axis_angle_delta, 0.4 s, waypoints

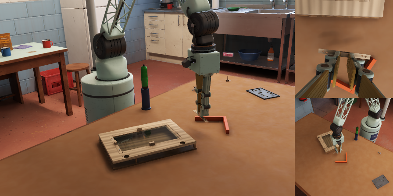R 272 -631 91, 2 1 -100, 4 100 1, 17. Base. Camera -254 -1656 574, 26 90 -35, 95 -30 -5

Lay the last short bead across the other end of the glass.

position: -9.5 -2.2 0.8; rotation: -0.05 0.15 0.99 5.3; gripper: 0.0
base: 0.0 0.0 0.0
